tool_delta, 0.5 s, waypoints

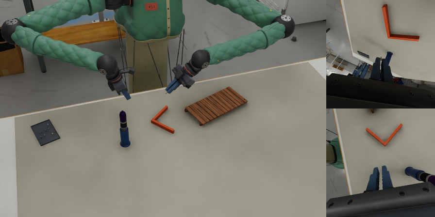R -158 1180 1367, 36 93 11, 31 -1 -95, 9. L 35 1177 1408, -69 69 -22, 49 22 -85, 5. Base. Camera 1357, 0 68 74, 100 -1 0

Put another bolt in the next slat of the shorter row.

R384472475500488497501 L593537425484526444495 B500499500
